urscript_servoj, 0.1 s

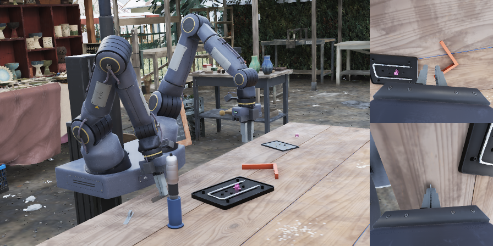R joints -1 39 24 147 -106 40 35, 288 -118 18, 26 0 -97, 97 -2 26, 0. L joints -19 23 -18 106 -16 53 -3, 431 215 142, -1 0 -100, 25 97 0, 18. Torso joints 455. Base. Camera 1277 -1310 583, -58 79 -21, 81 58 -6
servoj([-0.0224, 0.6862, 0.4153, 2.5579, -1.8451, 0.6964, 0.6063]) # right
rq_move(255) # right
servoj([-0.3302, 0.4053, -0.3188, 1.8586, -0.2804, 0.9289, -0.0471]) # left
rq_move(212) # left
set_torso([0.455])
set_base([0.000, 0.000, 0.0000])

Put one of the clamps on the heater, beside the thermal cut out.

servoj([-0.0231, 0.6776, 0.4177, 2.5606, -1.8363, 0.6922, 0.6008]) # right
servoj([-0.3328, 0.3983, -0.3188, 1.8638, -0.2769, 0.9245, -0.0392]) # left
rq_move(203) # left
